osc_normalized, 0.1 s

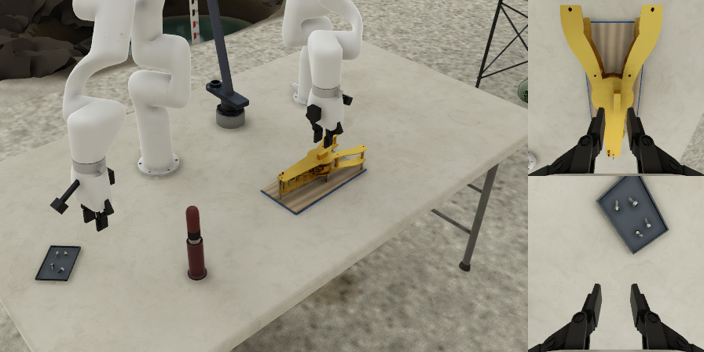R 271 -636 99, 2 -9 -100, -98 -19 0, 40. L 433 0 154, -1 6 -100, 100 5 0, 30. Camera 1324 -1012 1020, -60 53 -60, 65 76 2

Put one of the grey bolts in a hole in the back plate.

[-0.016, -0.096, -0.044, -0.016, -0.005, -0.068, 0.10, 0.000, 0.000, 0.000, 0.000, 0.000, 0.000, 0.33]
